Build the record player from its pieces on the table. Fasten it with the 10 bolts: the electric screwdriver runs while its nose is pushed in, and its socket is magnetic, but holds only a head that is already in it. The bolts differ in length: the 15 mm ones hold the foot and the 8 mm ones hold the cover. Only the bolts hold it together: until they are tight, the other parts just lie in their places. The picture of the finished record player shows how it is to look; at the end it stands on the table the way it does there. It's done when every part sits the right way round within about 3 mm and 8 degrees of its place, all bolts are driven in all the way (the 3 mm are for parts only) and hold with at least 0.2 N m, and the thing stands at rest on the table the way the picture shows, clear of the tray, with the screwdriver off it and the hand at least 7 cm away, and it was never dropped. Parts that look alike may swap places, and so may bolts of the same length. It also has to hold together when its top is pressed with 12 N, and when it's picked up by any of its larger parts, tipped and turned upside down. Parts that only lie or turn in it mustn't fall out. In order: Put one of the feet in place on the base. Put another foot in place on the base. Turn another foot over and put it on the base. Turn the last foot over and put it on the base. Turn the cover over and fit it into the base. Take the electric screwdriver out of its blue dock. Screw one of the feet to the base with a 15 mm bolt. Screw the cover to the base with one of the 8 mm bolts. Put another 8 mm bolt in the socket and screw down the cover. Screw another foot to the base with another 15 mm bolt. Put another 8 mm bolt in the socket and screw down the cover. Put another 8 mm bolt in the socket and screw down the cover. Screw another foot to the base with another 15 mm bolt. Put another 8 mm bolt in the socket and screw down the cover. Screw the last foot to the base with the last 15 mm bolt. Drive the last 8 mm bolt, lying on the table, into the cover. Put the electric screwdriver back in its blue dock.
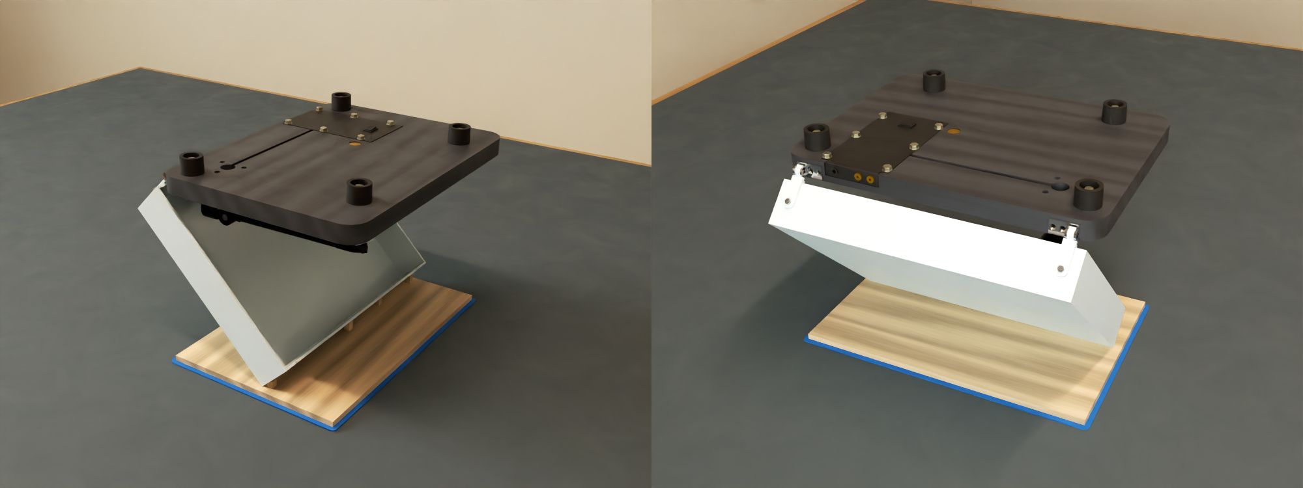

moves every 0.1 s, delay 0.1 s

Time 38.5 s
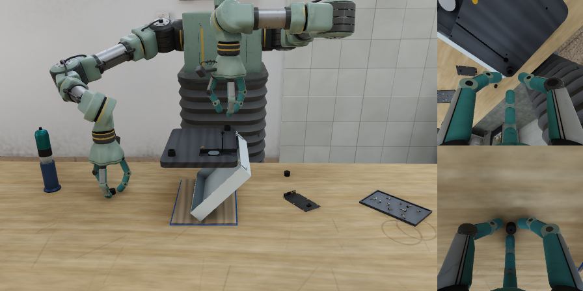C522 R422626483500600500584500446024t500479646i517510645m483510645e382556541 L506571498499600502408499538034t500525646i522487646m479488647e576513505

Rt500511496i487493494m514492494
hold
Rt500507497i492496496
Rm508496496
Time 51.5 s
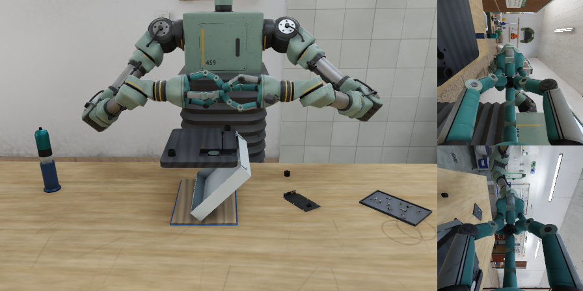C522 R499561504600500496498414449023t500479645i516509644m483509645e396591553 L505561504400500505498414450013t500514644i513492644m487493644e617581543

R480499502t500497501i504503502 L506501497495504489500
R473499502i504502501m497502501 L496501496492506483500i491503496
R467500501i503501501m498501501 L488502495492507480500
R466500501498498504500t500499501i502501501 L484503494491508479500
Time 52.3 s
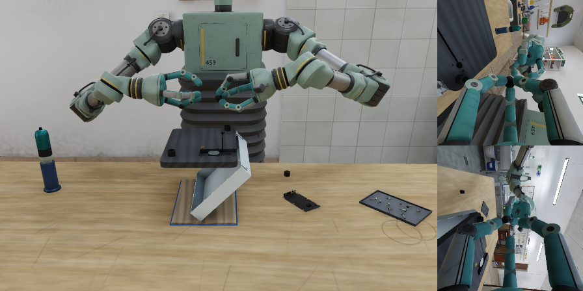C522 R480561504599517500515413453034t500475647i522512647m478513647e383579557 L499564501410541516456416469013t500514644i513493644m487493644e611561524

R475498499495494522500 L481503496491507480500
R475498499495494522500 L480503496491507480500
R476498500495494522500 L480503495491507479500t500499500i493503497m508504496
R476498499495494522500 L480503495491507479500
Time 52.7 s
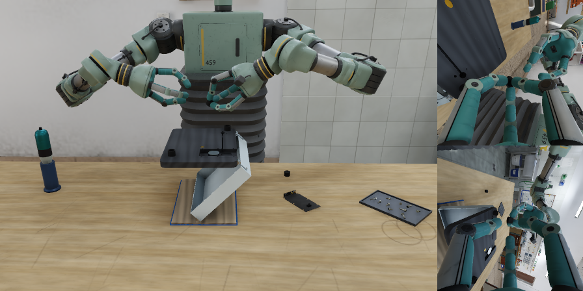C522 R471562504591542505540417461034t500475646i522513647m478513647e378565552 L493567499425563518434427482010t500511642i513494643m488494644e600548513

R476498500495494522500 L481503495491508479500m508503496
R476498499495495522500 L481503496491508480500
R477498499495495522500 L480503496491508479500
R477498499495494522500 L480503496491507479500
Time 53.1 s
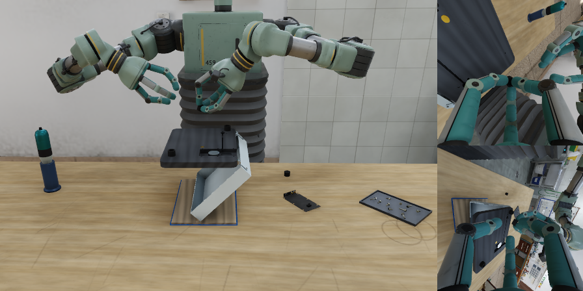C522 R463562503579561507560427468034t500475646i522513647m478513647e375553549 L487569497442579517419442494010t500511643i513495644m488496644e585535505

R477499500495494522500 L480504496491507479500
R477499500496494523500 L481504496490507480500
R477499500495495523500 L482504496490507480500
R478499499495494522500 L483504497491507480500
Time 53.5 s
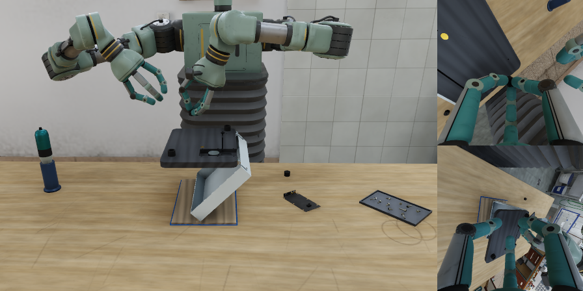C522 R454563503559580509579444476034t500475646i522513647m478513647e375543545 L480571495465593512407464507010t500511643i513495644m488496644e568522502

R478499500495494522500 L484504497491507480500
R478499500495494522500 L485505498491507481500
R477499500495494522500 L486506498492507483500
R478500499495494522500 L488510498494505487500
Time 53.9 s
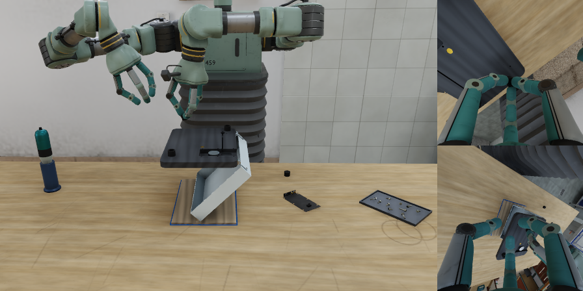C522 R445564502536593507592465485034t500475646i522513647m478513647e376533543 L475574493488599504402488518010t500511643i513495644m488496644e550512503

R478500499495494522500 L491513498496503491500
R479499500496495522500 L495513499497502494500
R481499500496495520500 L498508500
R485499501497496516500
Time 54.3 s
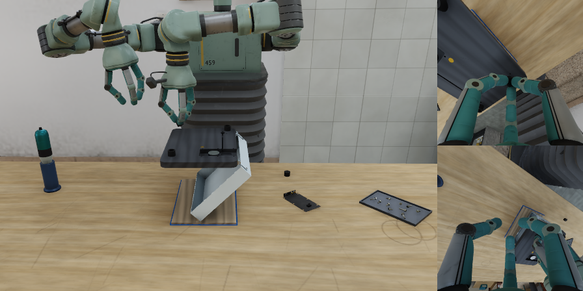C522 R436564502511599503599489493034t500475646i522513647m478513647e377525542 L472578492500600500402500522010t500511643i513495644m488496644e541512505

R492499501
hold
hold
hold
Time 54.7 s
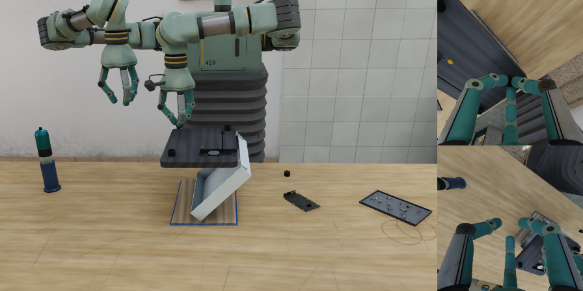C522 R433565501500600501600500496034t500475646i522513647m478513647e378523541 L472579492500600499403501522010t500511643i513495644m488496644e541512505

hold
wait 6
L501501501
L502505501
L502509501
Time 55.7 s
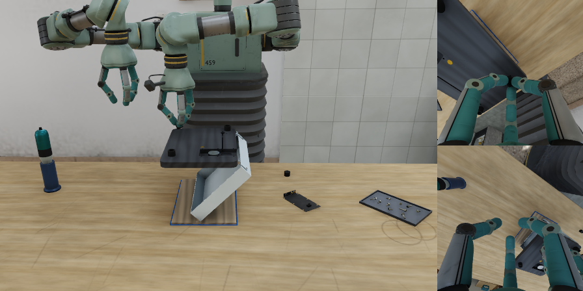C522 R433565501500600501600500496034t500475646i522513647m478513647e378523541 L472580492500600499403500522010t500511643i513495644m488496644e541512505

L502510502
L502508502
L501506501
L501504501
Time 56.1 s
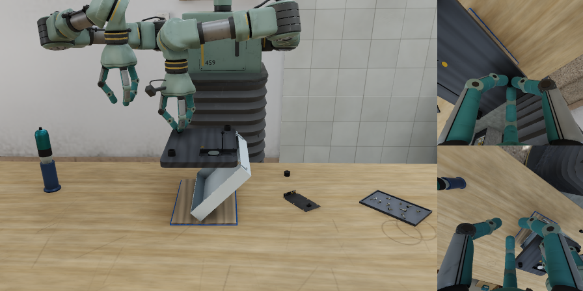C522 R433564501500600501600500496034t500475646i522513647m478513647e378523541 L472582492500600499403500522009t500511642i513495644m488496644e541514504

L501504501
Lt500501500i494501497m506501497
Lt500502501i496501498m505500498
Lt500503501
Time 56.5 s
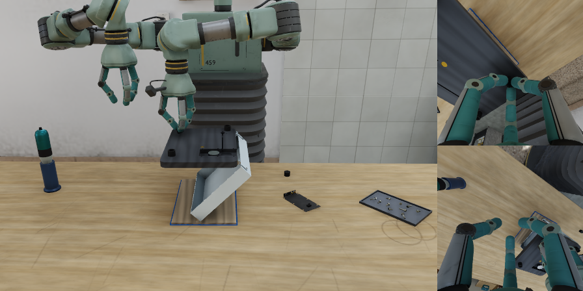C522 R433565501500600501600500496034t500475646i522513647m478513647e378523541 L472582492500600499403500522010t500511642i513494643m487495644e541514504

Lt500505503i499499500m501499500
L501502501t500510504i505496502m495495502
Lt500512505i507495503m493494503
L501500501t500514505i509494503m491493503
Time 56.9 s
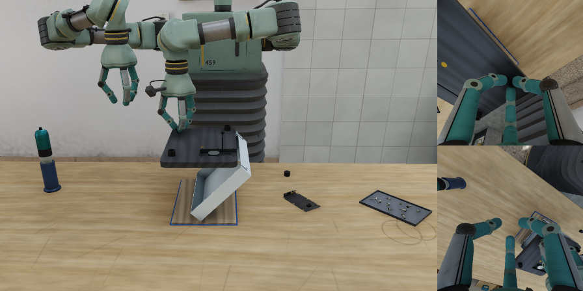C522 R433565501500600501600500496034t500475646i522513647m478513647e378523541 L472583492500600499403500522025t500521646i517490645m483490646e541515504

L501496502t500508502i506496502
L502494502t500503500m497498500
Li501499500
Lt500499500
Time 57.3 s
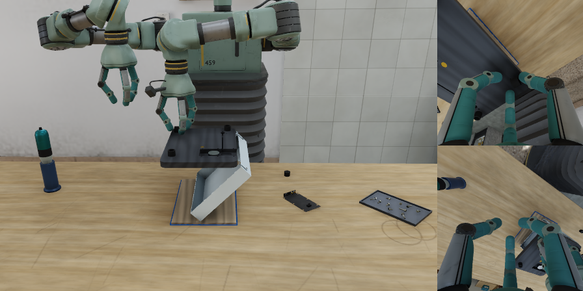C522 R433565501500600501600500496034t500475646i522513647m478513647e378523541 L472582492500600499403500522035t500526647i522488647m479488646e541514504

Lt500499500
hold
hold
hold
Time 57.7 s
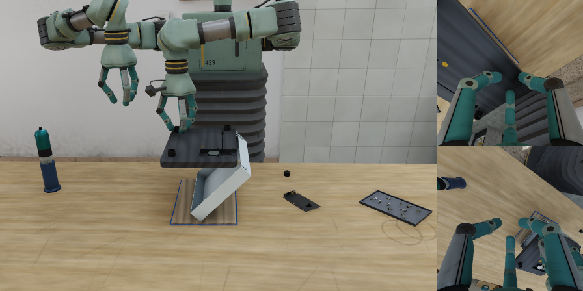C522 R433565501500600501600500496034t500475646i522513647m478513647e378523541 L472582492500600499403500522034t500525647i522488646m479488646e541514504

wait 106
L501497501t500501500i501499500m499499500
L501493502
L500488502t500502500m498499500
L497487504t500501500
L493488506501500501500
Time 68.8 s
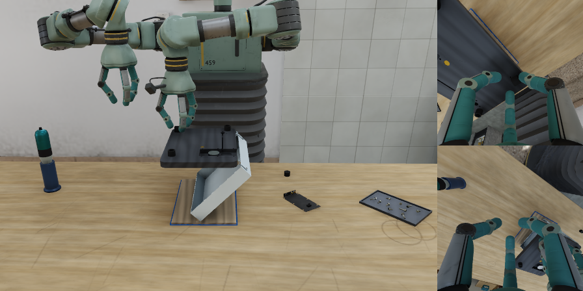C522 R433565501500600501600500496034t500475646i522513647m478513647e378523541 L472579492500600499403500522037t500527647i523487647m477487646e541512505

L491492508
L491494508
L494496506
hold
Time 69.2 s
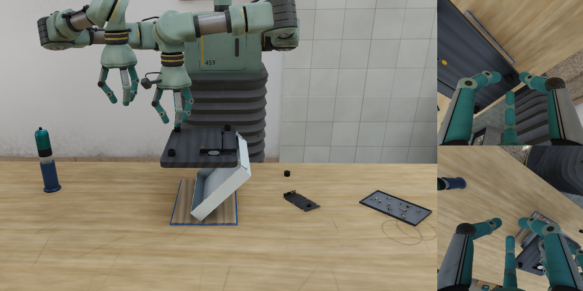C522 R433565501500600501600500496034t500475646i522513647m478513647e378523541 L469577495500600500403500522038t500527647i523487647m477486646e538511506

hold
hold
hold
hold
L501499501
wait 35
L501502501500498500500
L501507501500494500500
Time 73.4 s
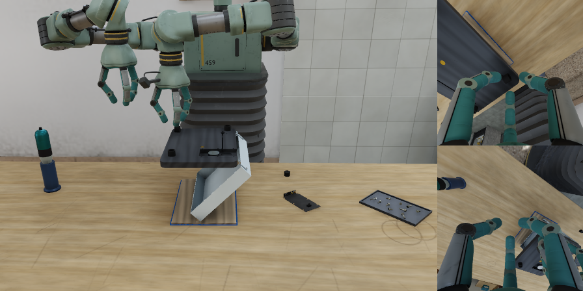C522 R433565501500600501600500496034t500475646i522513647m478513647e378523541 L468577495500600500403499522038t500527647i523487647m477486646e538511506

L500511501500493500500
L500511501
L501510501500498500500
L501508501t500498500i499501500m501501500
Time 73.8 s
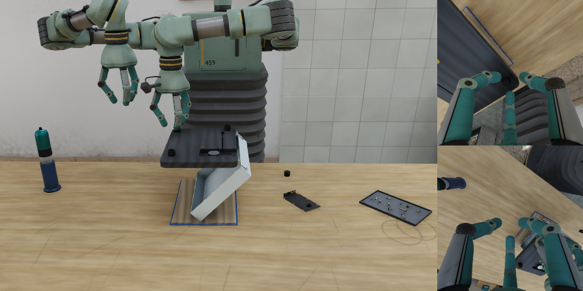C522 R433565501500600501600500496034t500475646i522513647m478513647e378523541 L468582495500600501401500516038t500527647i523487647m477486646e538514505

L501506501t500498499i498502499m502501499
L501503501t500494498i493504498m507504498
Lt500491497i489506496m511506496
Lt500491497i489506495m511506496
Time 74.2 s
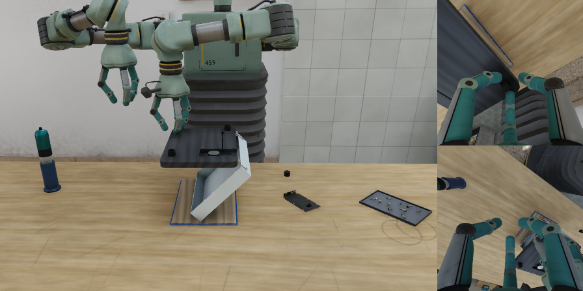C522 R433565501500600501600500496034t500475646i522513647m478513647e378523541 L468583495500600501401500516025t500521645i517490645m482490645e537515505

Li492505497
Lt500496499i493503498m506503498
Lt500499500i495502498m505502498
Lt500499500i494502498m506502498
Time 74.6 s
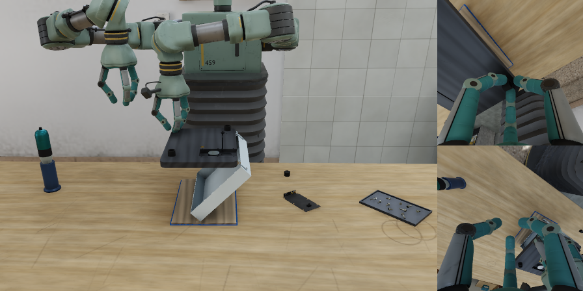C522 R433565501500600501600500496034t500475646i522513647m478513647e378523541 L468583495500600501401500516016t500515643i514494644m485493644e537515505

Li495501498m505501498
Lt500499499i493502497m507502497
hold
Lt500496499i491503496m509503496
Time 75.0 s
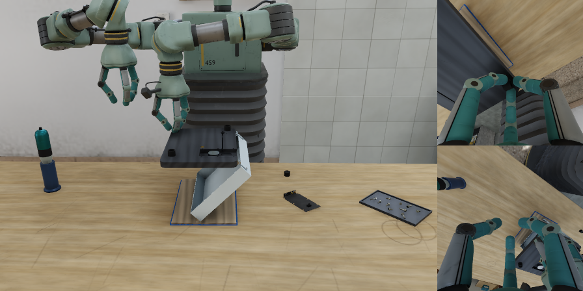C522 R433565501500600501600500496034t500475646i522513647m478513647e378523541 L468583495500600501401500516014t500514642i514495644m485494644e537515505

L501498501t500497500
L501496501
L501491501
L501485502m509502497
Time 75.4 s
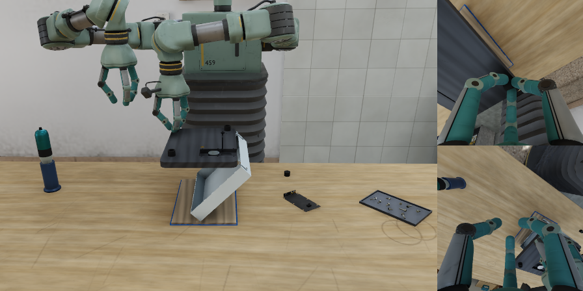C522 R433565501500600501600500496034t500475646i522513647m478513647e378523541 L468583495500600501401500516012t500511642i514496643m485495643e537515505

L501481502
L501480501
L501485501
hold
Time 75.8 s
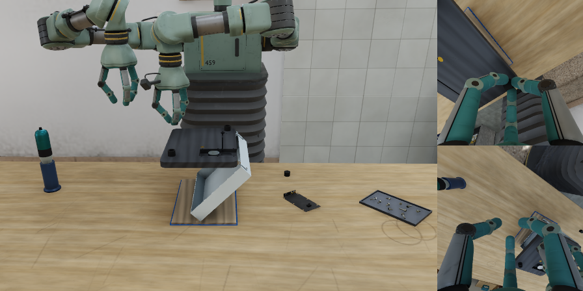C522 R433565501500600501600500496034t500475646i522513647m478513647e378523541 L468577495500600501401500516012t500511642i514496643m485495644e538511506

hold
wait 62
L505495501
L511490502500500501500
L524488503500500504500
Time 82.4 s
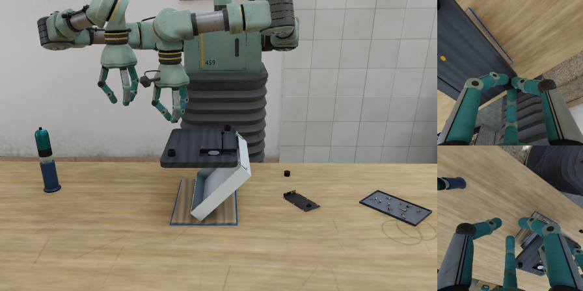C522 R433565501500600501600500496034t500475646i522513647m478513647e378523541 L469575495500600501401499516012t500511642i514496643m485495644e539510506

L539491505501500509500
L554495505502500512500e576515490
L562498507503500514500
L565499507503500514500
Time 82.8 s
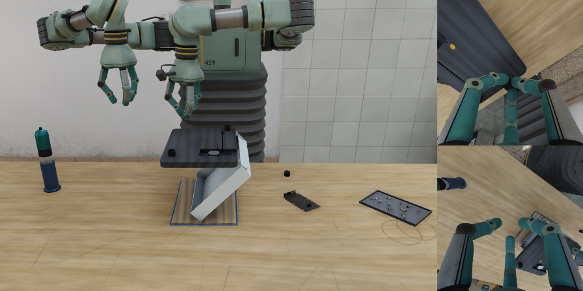C522 R433565501500600501600500496034t500475646i522513647m478513647e378523541 L481573496490599502402489516012t500511642i514496643m485495644e562513503

L565500508503500514500
L564503508503500514500
L564505507503500515500
L565509507503500515500
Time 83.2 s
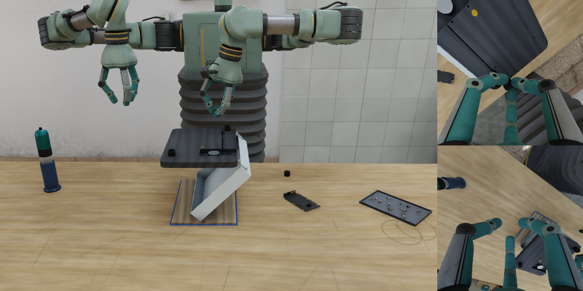C522 R433565501500600501600500496034t500475646i522513647m478513647e378523542 L503574498473596505405472515011t500511642i514496643m485495644e592521508

L565512506502500515500
L564516506502500515500
L563520506502500514500
L561524506503500514500
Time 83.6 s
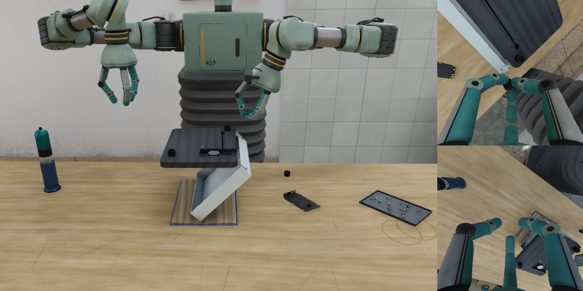C522 R433564501500600501600500496034t500475646i522513647m478513647e378523541 L527579500453588507413453514011t500511642i514496643m485495644e619532524

L559528507503500514500
L556531506503500515500
L555533506502500515500
L554534505502500514500
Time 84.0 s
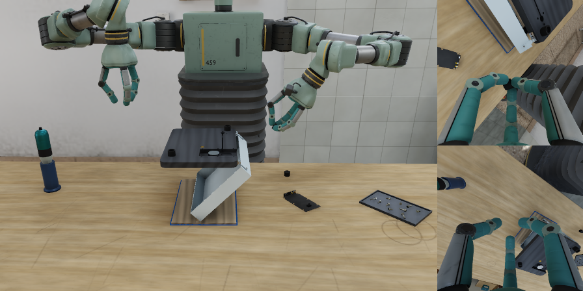C522 R433564501500600501600500496034t500475646i522513647m478513647e378523541 L545588502440580509421440512011t500511642i514496643m485495644e635541544

L554535505502500514500
L553535505502500514500
L553536505502500514500
L553535505502500514500
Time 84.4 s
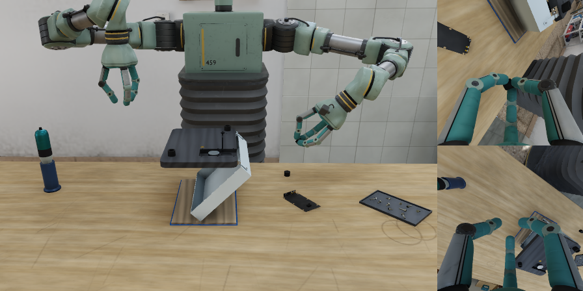C522 R433564501500600501600500496034t500475646i522513647m478513647e378523541 L563600503428568511433427510011t500511642i514496643m485495644e642545557

L552535505502501514500
L546532505501501514500
L537529505501500512500
L527523504501500509500
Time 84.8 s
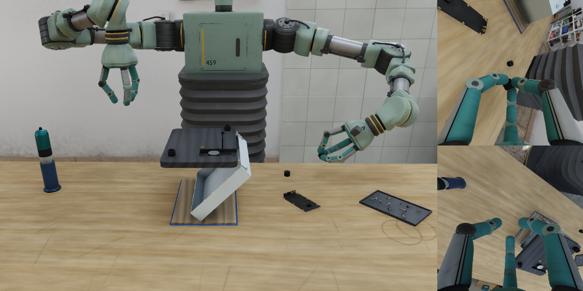C522 R433564501500600501600500496034t500475646i522513647m478513647e378523541 L580612505417554513446416508011t500511642i514496643m485495644e642550560

L517517503501500506500
L510511502
L506509503
L505508502
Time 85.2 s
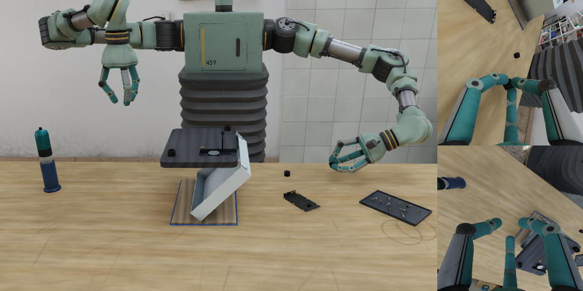C522 R433564501500600501600500496034t500475646i522513647m478513647e378523541 L587618505413548513452412508011t500511642i514496643m485495644e640554559

L505509502500500500500
L504509502500500501500
L504509502
L502509502
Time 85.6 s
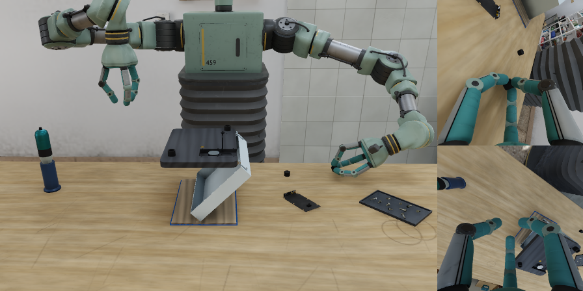C522 R433564501500600501600500496034t500475646i522513647m478513647e378523541 L589622506413548513453412507011t500511642i514496643m485495644e639556558

L501509501
L499507501
L499504501500500500500
hold
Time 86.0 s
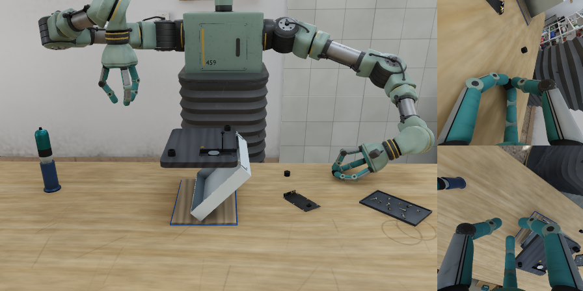C522 R433564501500600501600500496034t500475646i522513647m478513647e378523541 L589625506413547513453412507011t500511642i514496643m485495644e638558557

hold
L500498501
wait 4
Lt500508504i503495503m498495503
Li503493504m498494503
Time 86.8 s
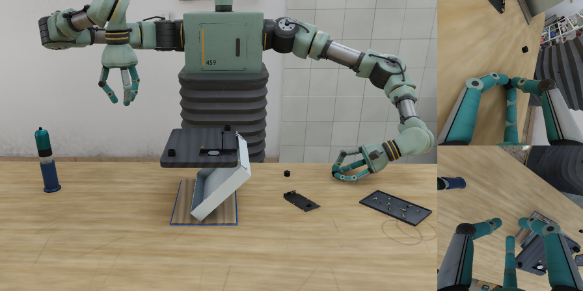C522 R433564501500600501600500496034t500475646i522513647m478513647e378523541 L589625506413547513453412507013t500512643i514496644m485495644e638558557

Lt500509504i505492504m496493503
Li504493502m496493502
Li504494501
Lt500503500i506493501m494493501
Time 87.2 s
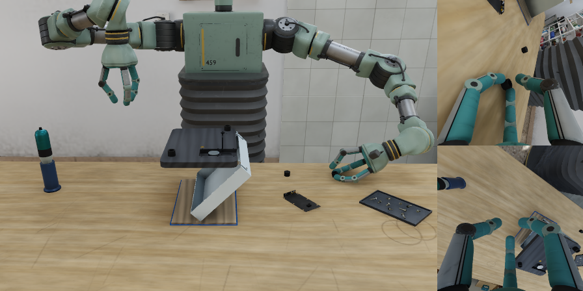C522 R433564501500600501600500496034t500475646i522513647m478513647e378523541 L589625506413547513454412507024t500521647i517490647m483490647e638558557

Lt500502500i505494501
L500500501t500504500i508492501m491492501
Lt500502500i507493501m493493501
L500500502t500505500i510491501m490491501
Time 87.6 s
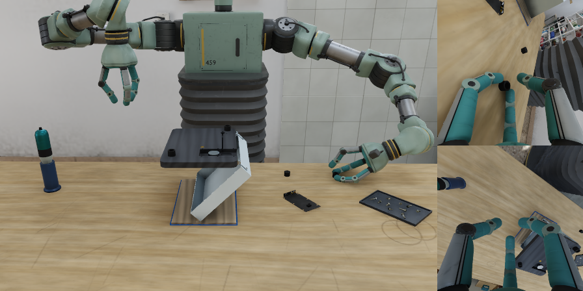C522 R433564501500600501600500496034t500475646i522513647m478513647e378523541 L589624506413547513454412507032t500524647i521488647m479488646e638558557

L501500502t500502500i507493501
L503499501t500504500i509492500m490491501e499498496
L507499501
L512498500
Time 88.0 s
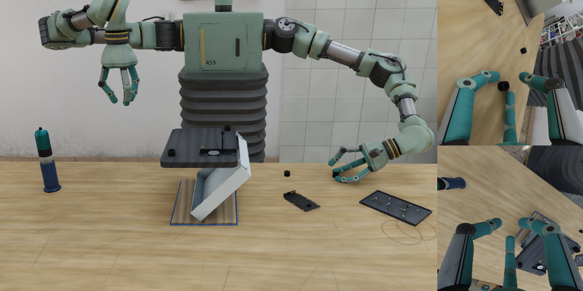C522 R433564501500600501600500496034t500475646i522513647m478513647e378523541 L589624506413547513454412507043t500528647i526485646m473485646e639557557

L516497500
L517492499m498495501
L515487499i500497501m500496501
L510487499i498500500m502498500
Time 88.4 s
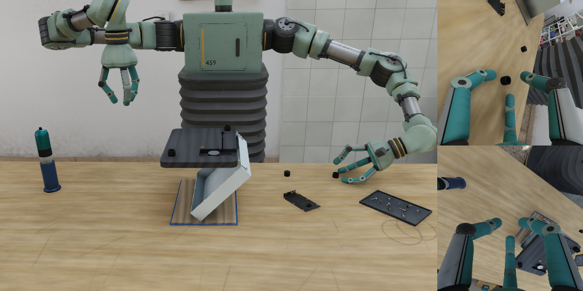C522 R433564501500600501600500496034t500475646i522513647m478513647e378523541 L594622505413547513453412507053t500529647i531480647m469480647e639556557

L504491500i495505500m505504500
Lm505506499
Li496505500
hold
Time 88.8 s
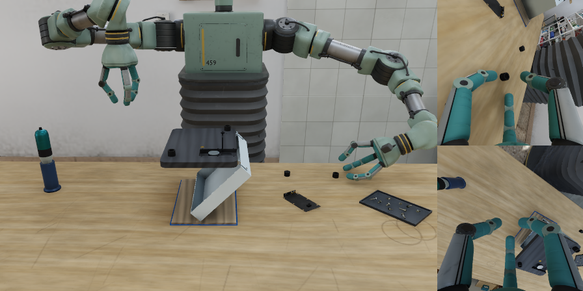C522 R433564501500600501600500496034t500475646i522513647m478513647e378523541 L596620505413547513453412507046t500529647i527484647m473483647e639555557

hold
Lm501501500
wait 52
L502493501
L505485501
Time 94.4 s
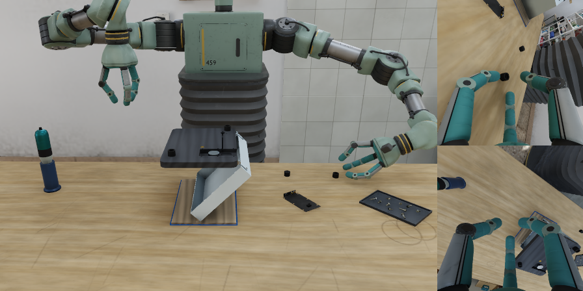C522 R433564501500600501600500496034t500475646i522513647m478513647e378523541 L596619505413547513453412507042t500529647i525486647m475485647e639555557

L508476500
L508470500i499500500
L504473500498502496500
L499481501496505489500t500499500m501501500
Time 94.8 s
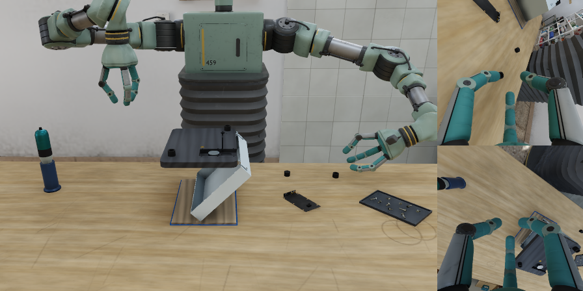C522 R433564501500600501600500496034t500475646i522513647m478513647e378523541 L599611505413548513453412508042t500529647i525486647m475485647e641550559

L495489501494507483500
L493493501493507480500
L492495502492507480500
L491496502492507480500t500499500i499501500m501500500
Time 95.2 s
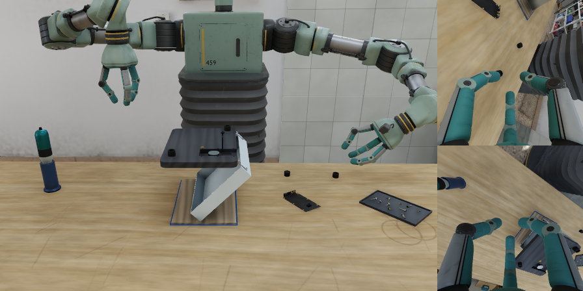C522 R433564501500600501600500496034t500475646i522513647m478513647e378523541 L598609505427566515436425519040t500528647i524486647m476486647e643545562

L490497502492507480500
L489497502492507480500i499501500
L488498502492507480500
L488500503492507480500t500499500m501501500
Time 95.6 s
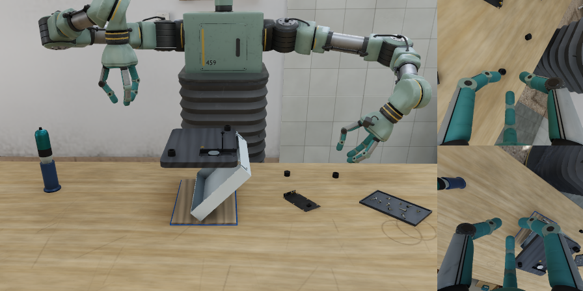C522 R433564501500600501600500496034t500475646i522513647m478513647e378523541 L595609505446583514423445531038t500527647i523487647m477486647e644541563

L488501503492507480500i499500500
L489502503492507480500
L490503502493508481500t500499500
L491504502493508481500i499501500m501500500
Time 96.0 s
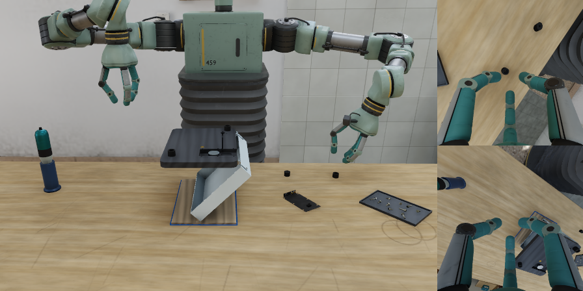C522 R433564501500600501600500496034t500475646i522513647m478513647e378523541 L592611506468594509415468542037t500526647i523487647m477487647e644540561

L491509502493507480500
L490516503492507480500e491503479
L491520503493506483500
L493521502494505486500
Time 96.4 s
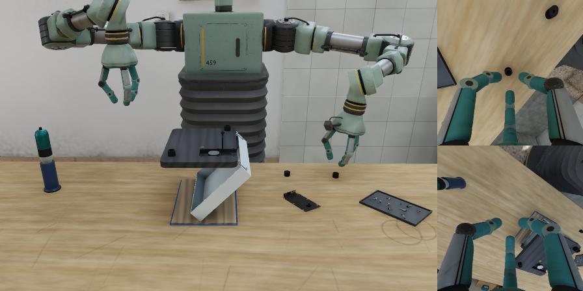C522 R433565501500600501600500496034t500475646i522513647m478513647e378523541 L589616506491600503414491551035t500526647i522487647m478487647e641541555

L496515501496503491500
L499508501498502495500
L500502501
hold
